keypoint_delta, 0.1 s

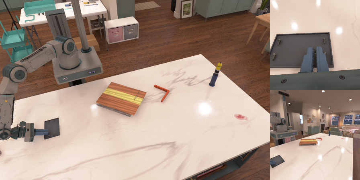R -592 1021 648, 80 50 33, 39 -1 -92, 6. Base. Camera 1047, -1 70 71, 100 1 0

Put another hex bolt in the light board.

R513467509502505485496505496 B500500500
